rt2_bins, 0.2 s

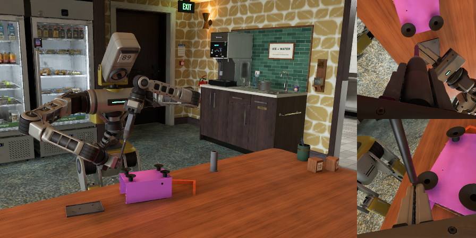R 363 -113 923, -49 72 -49, 86 49 -14, 2. L 354 -53 1079, 2 -31 -95, 81 -56 20, 32. Base. Camera 1692 -629 1411, -83 52 -20, 53 85 2

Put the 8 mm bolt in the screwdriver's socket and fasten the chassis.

0 128 128 128 128 128 128 255 128 128 124 128 128 128 204 128 128 128
